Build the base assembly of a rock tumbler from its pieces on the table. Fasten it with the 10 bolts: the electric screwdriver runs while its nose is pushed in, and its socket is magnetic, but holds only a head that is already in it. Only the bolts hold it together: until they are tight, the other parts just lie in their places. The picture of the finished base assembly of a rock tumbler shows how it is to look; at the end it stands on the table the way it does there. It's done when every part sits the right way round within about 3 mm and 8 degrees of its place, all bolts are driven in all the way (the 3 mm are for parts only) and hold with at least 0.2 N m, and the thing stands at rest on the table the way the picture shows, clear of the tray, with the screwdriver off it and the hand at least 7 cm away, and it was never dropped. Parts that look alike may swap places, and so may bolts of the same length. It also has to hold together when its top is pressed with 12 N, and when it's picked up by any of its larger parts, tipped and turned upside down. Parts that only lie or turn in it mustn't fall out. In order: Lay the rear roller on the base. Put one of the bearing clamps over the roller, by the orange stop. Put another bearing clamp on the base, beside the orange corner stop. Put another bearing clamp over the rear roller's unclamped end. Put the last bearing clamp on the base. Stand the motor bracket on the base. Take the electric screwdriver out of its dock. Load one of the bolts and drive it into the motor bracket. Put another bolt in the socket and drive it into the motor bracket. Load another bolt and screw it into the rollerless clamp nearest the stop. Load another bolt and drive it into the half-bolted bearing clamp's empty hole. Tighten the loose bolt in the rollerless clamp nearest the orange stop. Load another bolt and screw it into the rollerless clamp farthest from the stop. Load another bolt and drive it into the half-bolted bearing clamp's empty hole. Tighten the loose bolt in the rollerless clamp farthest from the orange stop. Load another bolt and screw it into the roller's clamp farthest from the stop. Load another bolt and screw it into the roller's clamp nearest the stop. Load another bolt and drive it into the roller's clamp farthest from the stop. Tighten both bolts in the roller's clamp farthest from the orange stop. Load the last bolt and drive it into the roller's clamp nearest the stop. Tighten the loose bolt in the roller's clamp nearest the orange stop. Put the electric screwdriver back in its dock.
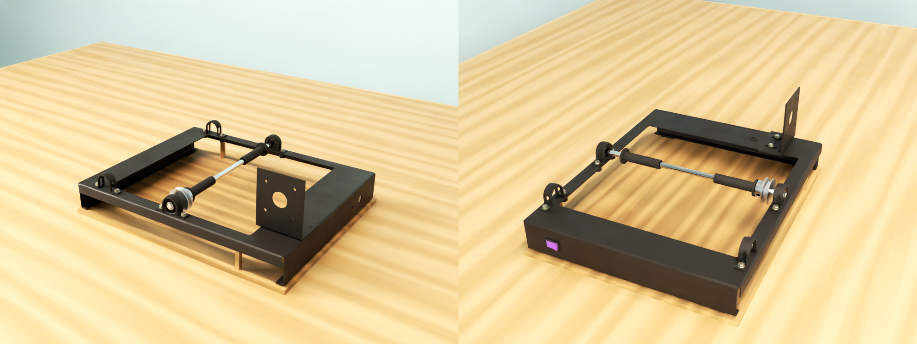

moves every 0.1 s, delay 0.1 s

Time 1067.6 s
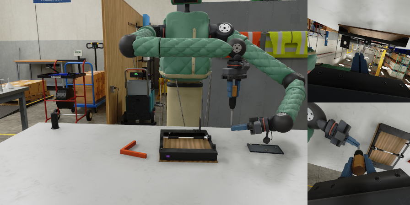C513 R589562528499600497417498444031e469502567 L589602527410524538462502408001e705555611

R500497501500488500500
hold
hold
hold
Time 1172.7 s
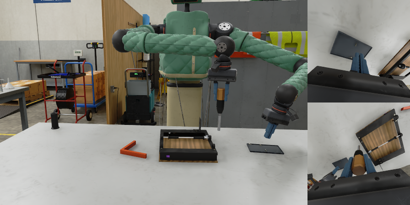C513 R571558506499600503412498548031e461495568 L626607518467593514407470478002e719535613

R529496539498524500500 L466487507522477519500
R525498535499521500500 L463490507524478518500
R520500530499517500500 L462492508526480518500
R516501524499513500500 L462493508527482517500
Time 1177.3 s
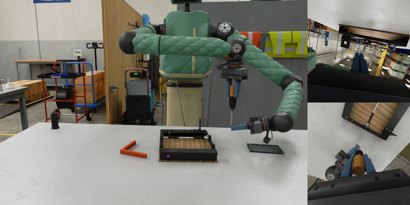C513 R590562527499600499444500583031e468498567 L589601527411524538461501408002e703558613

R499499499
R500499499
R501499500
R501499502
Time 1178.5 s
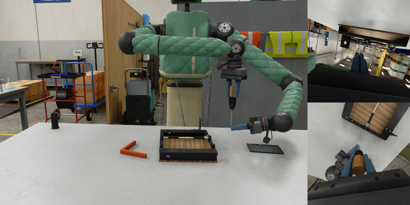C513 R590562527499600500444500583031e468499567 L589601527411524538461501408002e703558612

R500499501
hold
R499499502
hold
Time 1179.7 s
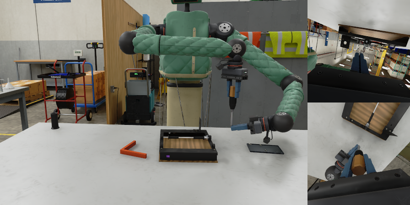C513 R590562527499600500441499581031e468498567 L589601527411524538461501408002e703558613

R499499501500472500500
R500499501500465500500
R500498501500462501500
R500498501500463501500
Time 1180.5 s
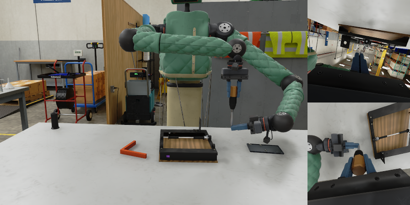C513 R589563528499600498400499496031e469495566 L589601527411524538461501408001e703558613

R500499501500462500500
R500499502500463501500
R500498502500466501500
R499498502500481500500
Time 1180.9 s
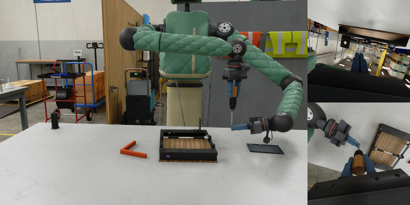C513 R589563528499600498417498444031e469493566 L589601527411524538461501408001e703558613

hold
hold
R499498501500500500500
hold
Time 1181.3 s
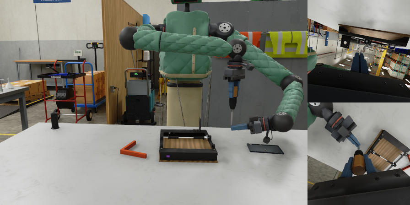C513 R589563528500600497424498435031e469493566 L589601527411524538461501408002e703558613

R499496501
R499492501500502500500
R499490501500509500500
R498491501500521500500
R498494501500530500500
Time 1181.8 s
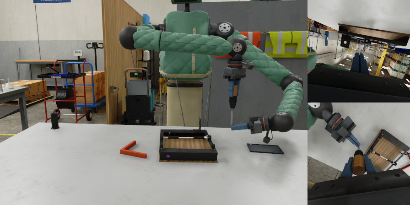C513 R589560527500600498418498443031e469492566 L589601527410524538461501408002e703558613

R498496501500535500500
R498497501500535499500
R498497501500535499500
R498496501500536500500
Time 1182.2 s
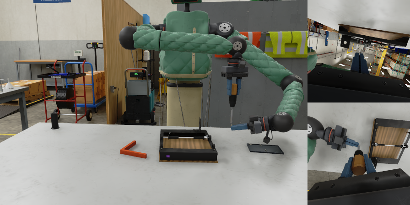C513 R589560527499600498401499490031e468493566 L589601527410524538461501408002e703558613

R498495501500536500500
R498495501500536500500
R497496500500535500500
R498497500499535500500
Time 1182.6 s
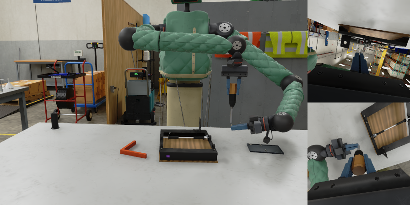C513 R589559527498600499409498542031e468494566 L589601527410524538461501408002e703558613

R498497501499533499500
R498496501500528499500
R498497501500521500500
R499497501500513500500
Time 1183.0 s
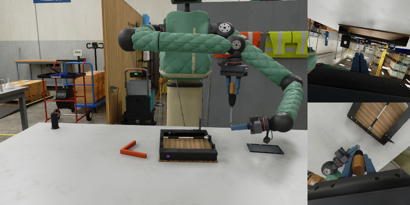C513 R589558526498600500437499577031e467495566 L589601527410524538461501408002e703558613

R499498501500506500500
hold
hold
R499497502
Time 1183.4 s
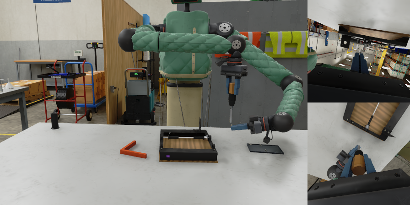C513 R589558526498600500443499582031e468495566 L589601527410524538461501408002e703558613

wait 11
R500498502
R502501503
R504503504
R503503503
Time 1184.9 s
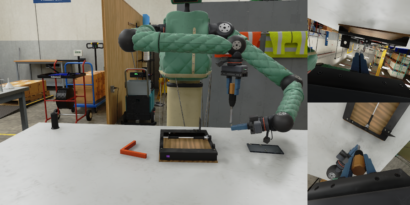C513 R590560527498600500443499582031e468496566 L589601527410524538461501408002e703558613

R501502503
hold
hold
R499497501
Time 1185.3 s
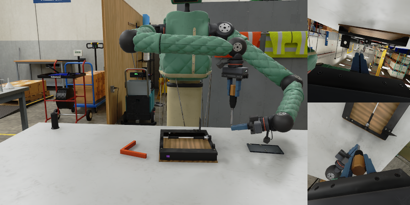C513 R590561527498600500443499582031e469497566 L589601527410524538461501408002e703558613

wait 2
R499498501
R499499501
R500499501
R501499501
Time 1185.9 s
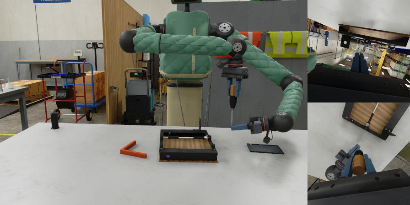C513 R590561527498600500443499582031e469497566 L589601527410524538461501408002e703558613

R501500501
R500500503
R498499504
R496499503
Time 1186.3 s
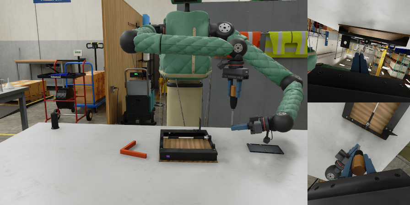C513 R591562527498600500443499582031e469497566 L589601527411524538461501408002e703558613

R496499501
R497499500
R498499499
R500499499
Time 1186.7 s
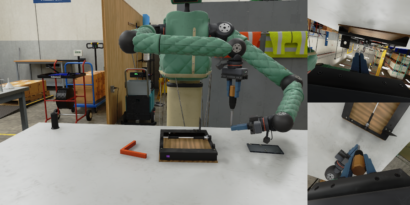C513 R590562527498600500443499582031e468497566 L589601527411524538462502408002e703558613

R501499499
R502499501
R501499503
R500499504
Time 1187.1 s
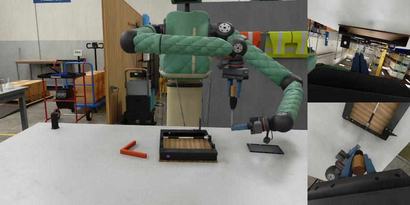C513 R591562527498600500443499582031e470497566 L589601527411524538461501408002e703558613

R498499503
R497499502
R497499502
R498499501
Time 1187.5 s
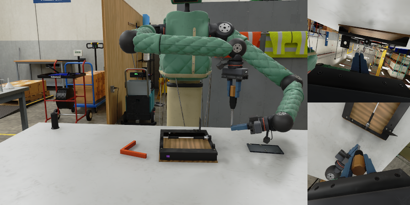C513 R590562527499600500443499582031e469497566 L589601527411524538461501408002e703558612

R499499500
hold
R500499500
R500498501
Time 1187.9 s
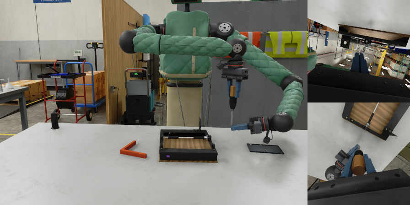C513 R590562527498600501443498582031e469497566 L589601527411524538462501408002e703558613

R500499502
R499499502
hold
hold
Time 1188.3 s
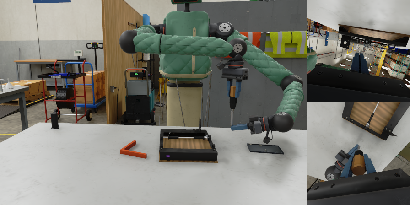C513 R590562527498600500443499582031e469497566 L589601527411524538461501408002e703558613

hold
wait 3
R499498502500495500500
R499498502500488500500
R499499501500478500500
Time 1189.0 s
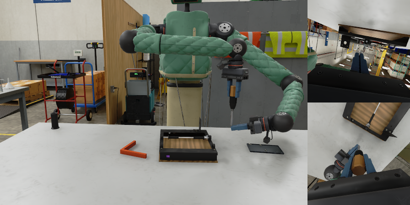C513 R590562527498600500437499577031e469497566 L589601527411524538461501408002e703558613

R499499501500469500500
R499498501500464500500
R499498501500463500500
R499499501500462500500
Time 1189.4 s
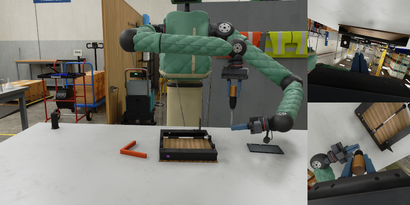C513 R590562527498600499407499537031e469495566 L589601527410524538461501408002e703558613

R500498501500463500500
R500498501500462500500
R500498502500462500500
R499499502500463500500
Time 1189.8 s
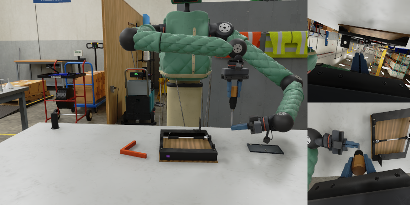C513 R590563527499600498402499483031e469494566 L589601527410524538462501408001e703558613

R499499502500462500500
R499499501500462500500
R499499501500473500500
R499498501500487500500
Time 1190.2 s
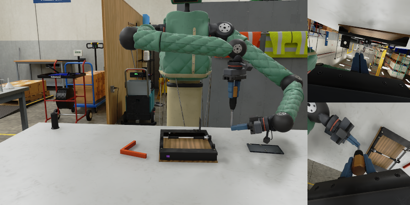C513 R589563527500600498422499437031e469493566 L589601527411524538462501408001e703558613

hold
hold
R499499502
L499498501500500500518
hold
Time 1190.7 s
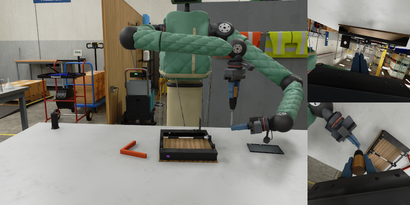C513 R589563527500600498424498435031e469493566 L589601527411524538461501408002e703558612

hold
hold
hold
hold
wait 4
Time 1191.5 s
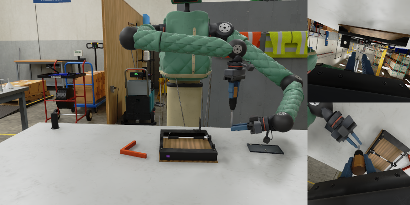C513 R589563528500600498424498435031e469493566 L589601527411524538461502408020e703558612

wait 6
R499495501 L502498500
R499487501 L510496497
R495481501500503500500 L518494494498500499500
R482481499500513500500 L524493495489502494500
R470487497501522500500 L526493497480505489504
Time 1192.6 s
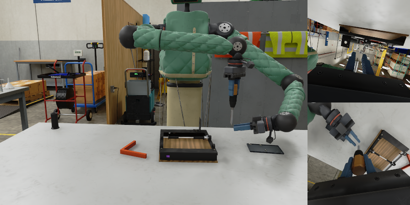C513 R588558527500600498421498438031e466490566 L595600524411526537461499408020e706555613

R464495496501525500500 L527497499474508485500
R465502496501525500500 L528502499471511483500
R472508496500522500500 L529505499471513483500e512477495
R479513497500520500500 L528508498472515482500
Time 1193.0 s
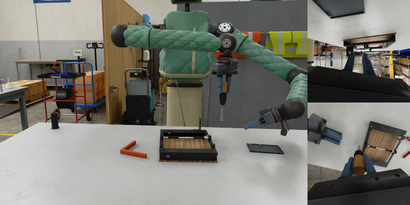C513 R574558525499600499405499470031e455491570 L607600522424557532447474419024e714544614

R485518499501518501500 L526513498474517481500
R487519500501517501500 L523517498476519481500
R487518499500516500500 L520521499478520480503
R487516499500515500500 L517522499481520480500
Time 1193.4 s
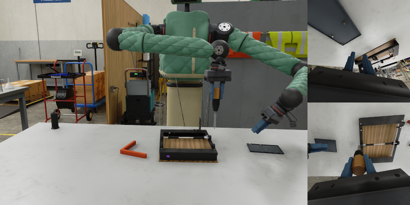C513 R567567524498600500400498499031e451496571 L619607520454587519418467453024e718537613

R489513500500512500500 L514522499483520480500
R493509501500509500500 L514522498484521480495
R496503501 L514520499486520480500
L514519499489519481500
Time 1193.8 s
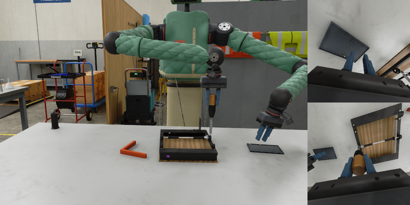C513 R564572524498600501401498513031e449499572 L624616519481598508403482483022e716536610

L511513499492515485500
L507509500495510489500
L503503500498505494500
hold
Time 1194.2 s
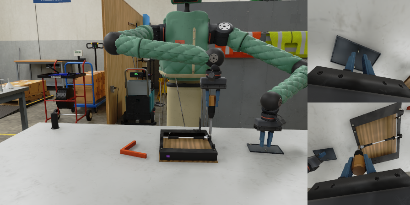C513 R564572524498600501401498513031e449499572 L629622518501600499400501503022e715536608

hold
hold
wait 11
R500500501
R500505500
